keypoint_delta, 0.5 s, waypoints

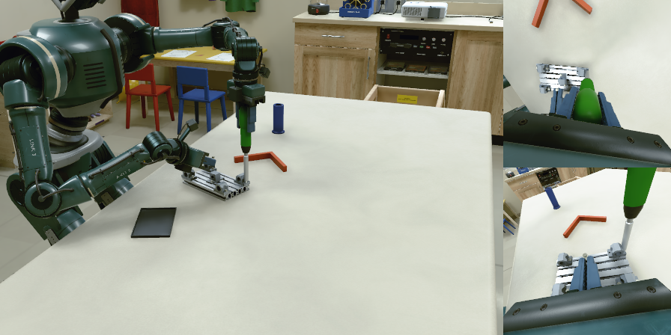R -125 597 1435, 58 48 66, 75 0 -66, 3. L -21 484 1418, -1 100 0, 62 1 -78, 36. Base. Camera 682, 0 39 92, 100 1 0

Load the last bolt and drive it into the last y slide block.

R507530510505497498498497503 L501504501493501507506501492
